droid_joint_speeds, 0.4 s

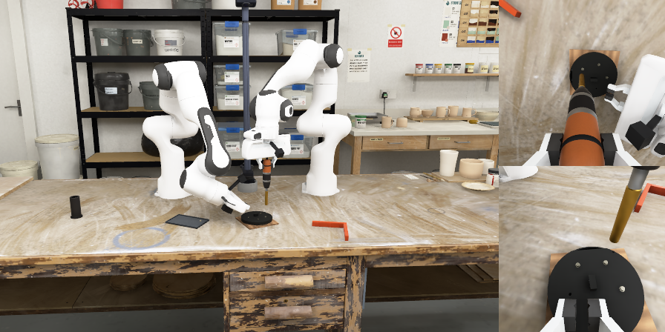R joints 15 28 11 134 85 55 22, 430 -34 67, -25 84 -49, 96 29 0, 10. L joints 19 -2 20 136 1 46 63, 444 50 235, 0 0 -100, 41 -91 0, 32. Camera 2013 -113 618, -97 6 -24, 6 100 0

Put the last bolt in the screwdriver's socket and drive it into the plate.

[-0.56, 0.06, 0.56, 0.02, -0.23, -0.27, 0.08, 0.82, 0.00, -0.04, -0.01, 0.01, 0.02, 0.02, -0.02, 1.00]
